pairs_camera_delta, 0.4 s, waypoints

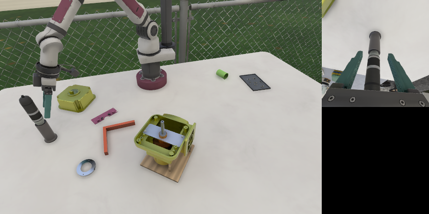R -417 8 657, -32 84 44, 51 54 -67, 60. Camera 561, -4 -76 -65

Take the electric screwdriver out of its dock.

position x=-4 y=+2 z=-1 rotation rx=+0.0 ry=-0.2 rz=+0.3
